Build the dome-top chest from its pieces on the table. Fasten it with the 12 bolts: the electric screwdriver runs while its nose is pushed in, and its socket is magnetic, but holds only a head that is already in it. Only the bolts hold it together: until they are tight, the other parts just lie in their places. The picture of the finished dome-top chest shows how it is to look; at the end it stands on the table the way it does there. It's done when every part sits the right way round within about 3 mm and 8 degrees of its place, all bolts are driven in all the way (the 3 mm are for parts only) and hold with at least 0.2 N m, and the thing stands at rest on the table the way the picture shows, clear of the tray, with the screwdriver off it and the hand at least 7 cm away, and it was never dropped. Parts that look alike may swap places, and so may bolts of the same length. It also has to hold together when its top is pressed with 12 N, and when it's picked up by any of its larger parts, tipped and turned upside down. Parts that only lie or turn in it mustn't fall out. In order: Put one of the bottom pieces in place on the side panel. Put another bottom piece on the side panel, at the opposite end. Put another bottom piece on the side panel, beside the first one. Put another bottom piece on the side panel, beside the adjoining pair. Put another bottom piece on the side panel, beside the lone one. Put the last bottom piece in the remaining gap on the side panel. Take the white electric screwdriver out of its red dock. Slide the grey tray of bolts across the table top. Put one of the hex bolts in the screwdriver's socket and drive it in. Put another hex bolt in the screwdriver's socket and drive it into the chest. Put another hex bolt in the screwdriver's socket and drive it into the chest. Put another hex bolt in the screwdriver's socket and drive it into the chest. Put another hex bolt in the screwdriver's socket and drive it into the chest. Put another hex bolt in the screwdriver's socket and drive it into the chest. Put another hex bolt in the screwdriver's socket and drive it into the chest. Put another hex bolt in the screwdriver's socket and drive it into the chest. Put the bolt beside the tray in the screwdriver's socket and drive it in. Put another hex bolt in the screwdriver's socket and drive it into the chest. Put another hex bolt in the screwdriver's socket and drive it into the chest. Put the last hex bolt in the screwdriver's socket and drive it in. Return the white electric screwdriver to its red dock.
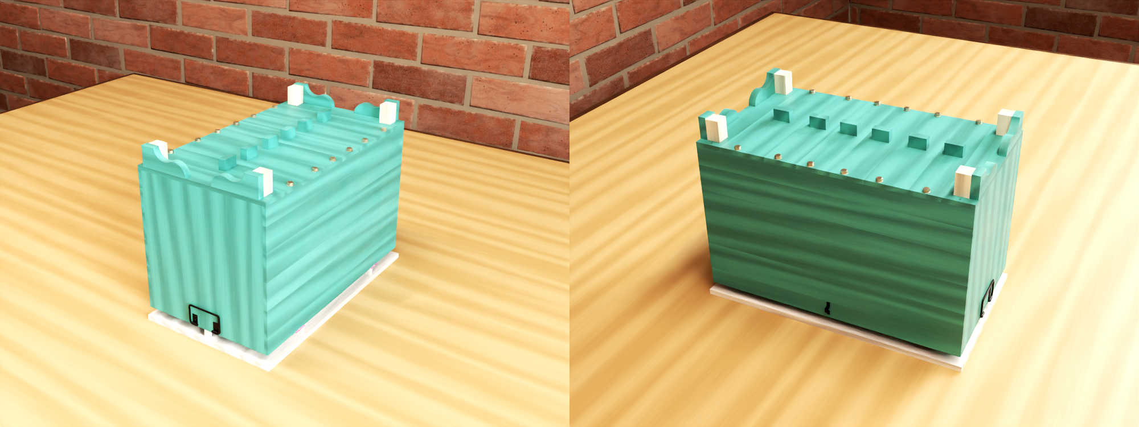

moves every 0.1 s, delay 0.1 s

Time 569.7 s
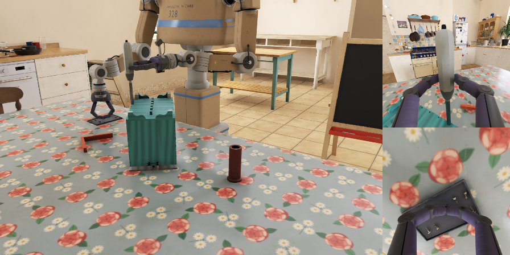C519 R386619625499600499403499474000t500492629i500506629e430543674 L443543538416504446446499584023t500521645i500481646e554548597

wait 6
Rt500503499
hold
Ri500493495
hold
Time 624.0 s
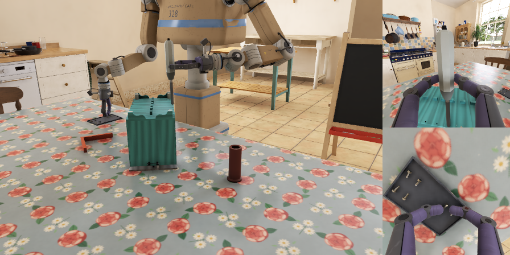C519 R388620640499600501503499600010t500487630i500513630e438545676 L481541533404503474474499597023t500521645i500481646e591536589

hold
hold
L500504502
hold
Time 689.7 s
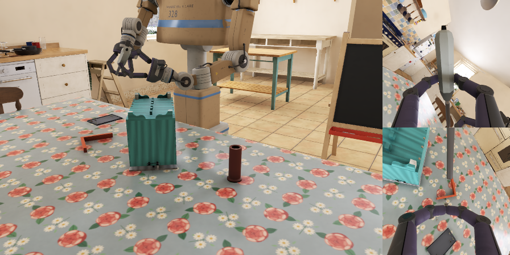C519 R420557580475583450409463484000t500493629i500506630e422536665 L437537540409462484524419553023t500520645i500480646e543544587

R501498501499500500500 L496503511503503501500
hold
R500499502
hold
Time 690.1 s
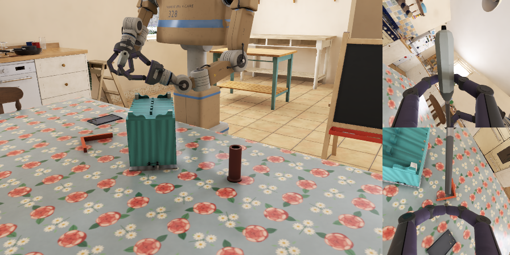C519 R420557580475583449408463484000t500493629i500506630e422536665 L436539543409462485526418550023t500520645i500480646e543544588

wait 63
Li500539477
hold
hold
hold
hold
hold
hold
hold
hold
hold
hold
hold
hold
Lt500475489
hold
hold
hold
hold
hold
hold
hold
hold
hold
hold
hold
hold
hold
hold
hold
hold
hold
R501498501
R501493501 L500493502
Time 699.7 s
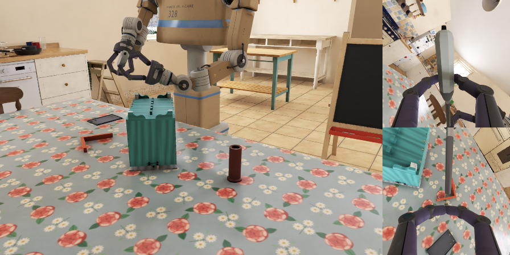C519 R420557580475583449408463484000t500493629i500506630e422537665 L436539543409462485526418550023t500520645i500481646e543544588

R500487502 L500486502
R500482502 L501480502
R500479501 L501477502
R501478501 L501477502
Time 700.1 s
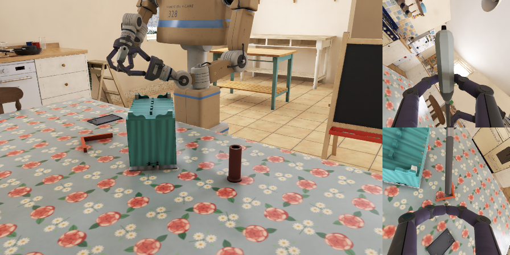C519 R420551580475583449409463484000t500493629i500506630e420534663 L436532543409462485526418550023t500520645i500481646e543545589

R501480501 L501480501
R501487501 L501487500499500501500
Re497495495 L501492500
hold
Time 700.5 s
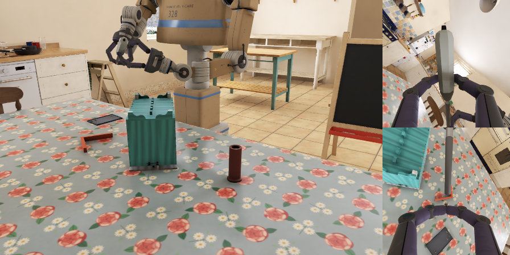C519 R421545580475583449408463484000t500493629i500505630e418531660 L436527543409461486527418551023t500520645i500481646e543545590

hold
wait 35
L500499503
R500498501501499499500 L500501505500501501500
R500498501501499498500 L499502507500501502500
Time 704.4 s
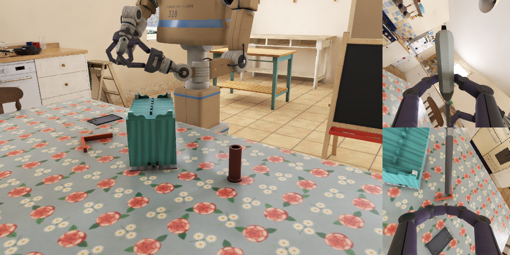C519 R420545580475583449409463484000t500493629i500505630e417531660 L436527543409461486527418551023t500520645i500481646e543545590

R500499502 L499502507499501502500
R500499502500500499500 L499501507
L499500505
R501498501 L499499504
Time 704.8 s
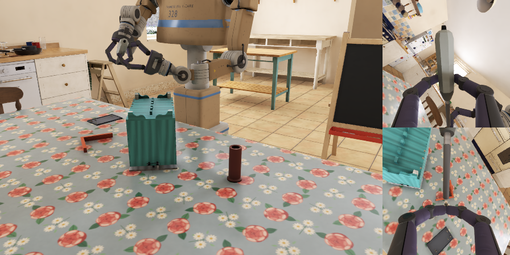C519 R420545580478584450408465483000t500493629i500505630e419532660 L435529546410459487529419551023t500520645i500481646e543545590

hold
hold
R501498502
hold
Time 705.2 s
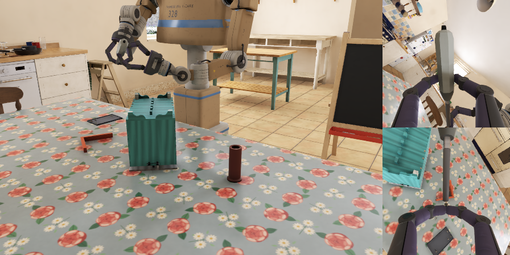C519 R420545580478584450408465483000t500493629i500505630e419531660 L435529546410459487529419551023t500520645i500481646e543545591

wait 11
L500498503
L499498505
L498499506
L499499505
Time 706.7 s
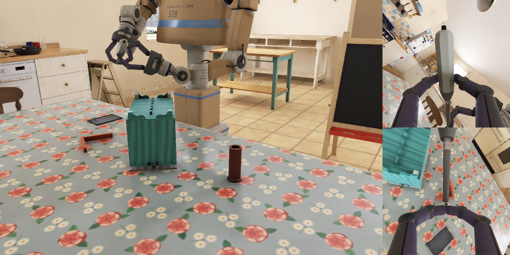C519 R420545580478584450408465483000t500493629i500505630e418531660 L435529547410459487529419551023t500520645i500481646e543545591

L499500504
L499500504
hold
hold
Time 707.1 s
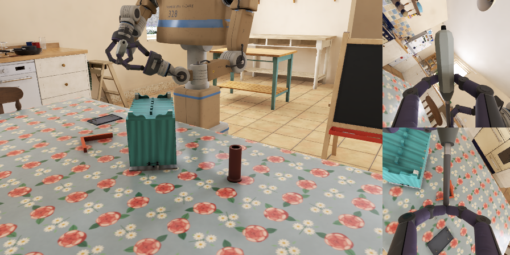C519 R420545580478584450408465483000t500493629i500505630e418532660 L434530548410459487529419551023t500520645i500481646e542545592

L500499503
hold
R501499500
Ri500493495
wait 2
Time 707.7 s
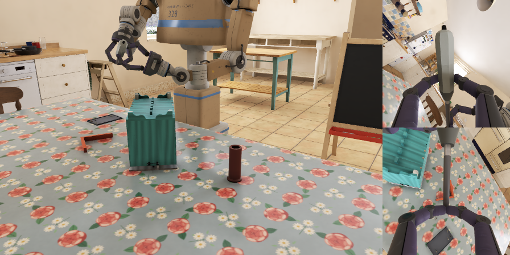C519 R420546580478584450408465483000t500493630i500506630e419532660 L434530548410459487529419551023t500520645i500481646e542545592

Le494499502
hold
hold
hold
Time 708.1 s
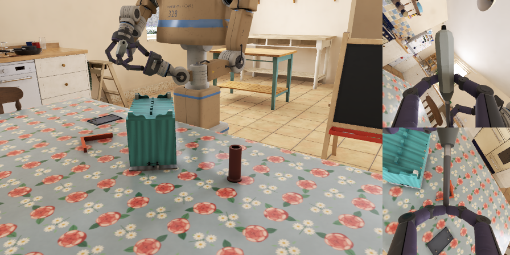C519 R420545580478584450408465483000t500493630i500506630e419532660 L434530548410459487529419551023t500520645i500481646e541545593

R501498501
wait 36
Rt500502499i500496497
Rt500501500i500499500
Rt500498500i500502500
Rt500496500i500504500
Rt500493500i500507500
Rt500493500
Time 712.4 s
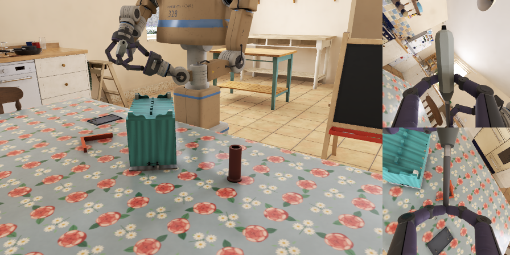C519 R420545580478584450408465483001t500490630i500508630e419532660 L434530548410459487529419551023t500520645i500481646e541545593

Rt500494500
hold
R499501505500501499500 L502496499
R495505514500505496500 L505493493499500500500
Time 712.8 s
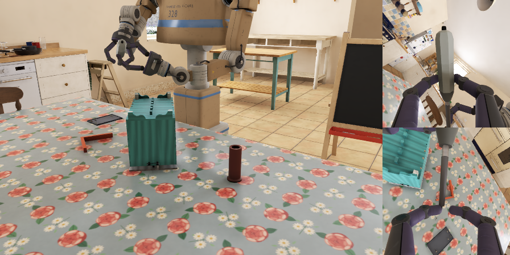C519 R420545580478584450408465483013t500483630i500513631e419532660 L434530548410459487529419551023t500520645i500481646e541545593

R489512524501510493500t500502501 L510491487496497498500
R482518532501516489500t500503500 L515491487491494495500
R476524538501522486500t500503500 L521492486487492492500
R473528540502526484500 L525493487486491491500
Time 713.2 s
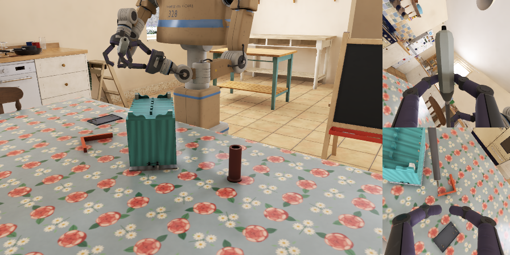C519 R416550588480586453404474495012t500485630i500513631e417535667 L437528544409462486525421556023t500520645i500481646e544545591

R473529538503528484500 L527494487486491491500
R472531535504529485500 L529495487486492491500
R471532532504530486500 L529496488485493491500
R472532530504531486500 L530497489485493491500
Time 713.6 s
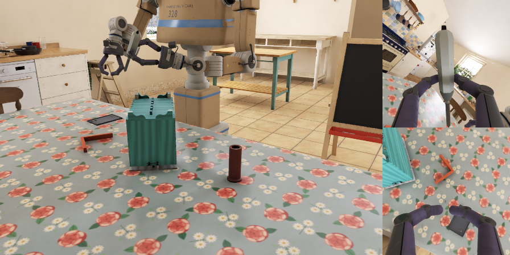C519 R405563603484592463405496531010t500486630i500513631e417539678 L448527538406471481506432573023t500520645i500481646e554546591

R474532527505531487500 L530497490485493491500
R475532525505532488500 L530498490486494490500
R474533523505532489500 L529498490485494490500
R475534521506532490500 L529498490485494490500
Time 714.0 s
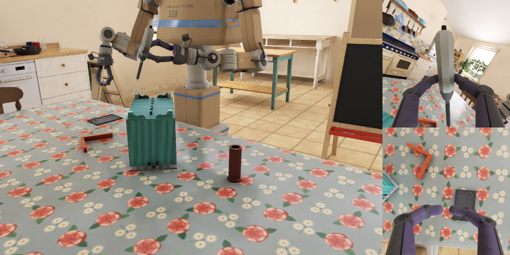C519 R392578616490597477433511574010t500486630i500513631e422542681 L462527533404482477488451586023t500520645i500481646e569544589

R476536519507532491500 L528498490485495490500
R477538518507532493500 L528499490486496490500
R478543517507532494500 L527501491485496489500
R480548516508533495500 L526502492485496489500i500539478
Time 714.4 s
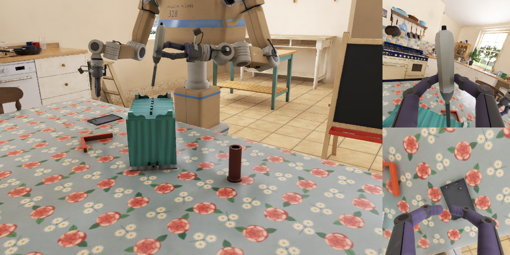C519 R382594623495599489474509596010t500486630i500513631e426540671 L474527528404491473476472593023t500521645i500481646e580541588

R487548511507529496500 L523505493485497489500
R493546507506524497500 L518508495486497489500
R497537503504516499500 L511511498489498491500
R499526500502508501500 L504513500
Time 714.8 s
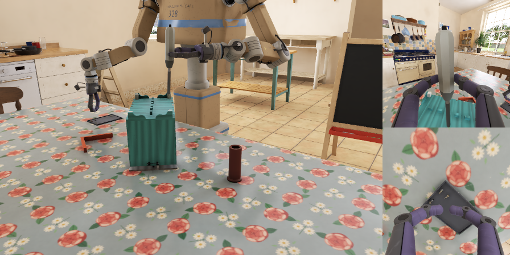C519 R377614627501600500512500599010t500486630i500513631e426534658 L482531525405501469469496595023t500521645i500481646e587537587

R499516499 L501512501t500474488
hold
R499500500499500501500
L500498502
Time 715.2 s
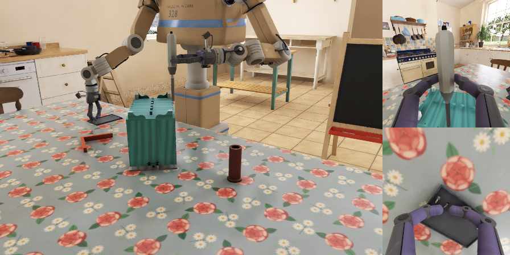C519 R377620627500600501517499599010t500486630i500513631e425532657 L483535525405502469469499595023t500521645i500481646e587538588

hold
hold
hold
hold
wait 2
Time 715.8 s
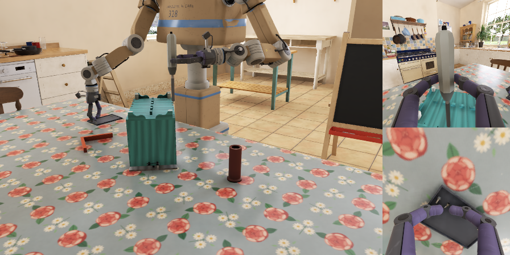C519 R377620627500600500517500599010t500486630i500513631e425533657 L483535525405502469469499595023t500521645i500481646e587538588

hold
hold
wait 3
L499500501
L498502501
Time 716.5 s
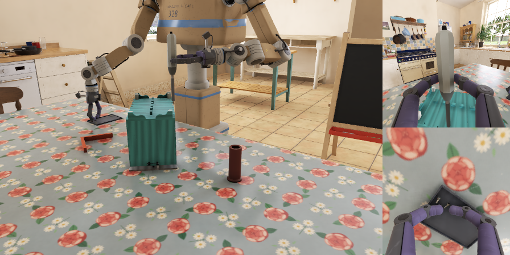C519 R377620627500600500517500599010t500486630i500513631e425533657 L483535525405502469469499595023t500521645i500481646e587538588

L498503502
L499503502
L499502502
hold
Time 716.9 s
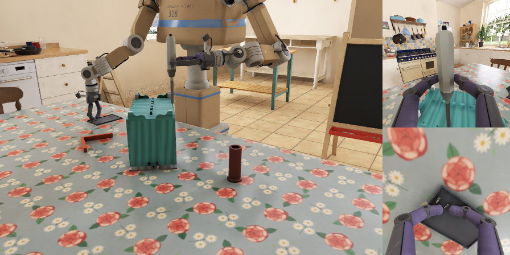C519 R377620627500600500517500599010t500486630i500513631e425533657 L482537525405502469469499595023t500521645i500481646e587538589

hold
hold
hold
hold
